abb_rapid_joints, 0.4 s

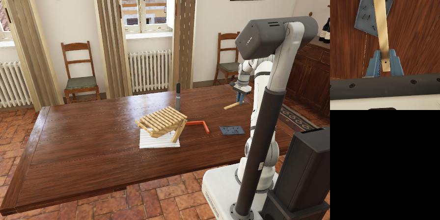R joints 24 33 89 -1 57 -130, 591 -244 192, 0 -2 -100, 96 28 0, 15. Torso joints 455. Base. Camera -505 575 874, 83 -23 -50, -27 -96 0
MoveAbsJ [24.4,32.9,89.4,-1.1,57.2,-130.0], vmax, fine, tool0;
g_MoveTo 15.0;
Set_torso [455.0];
Set_base [0.0,0.0,0.0];

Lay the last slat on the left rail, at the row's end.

MoveAbsJ [15.0,32.0,87.3,-1.1,59.7,-135.0], vmax, fine, tool0;
g_MoveTo 11.1;
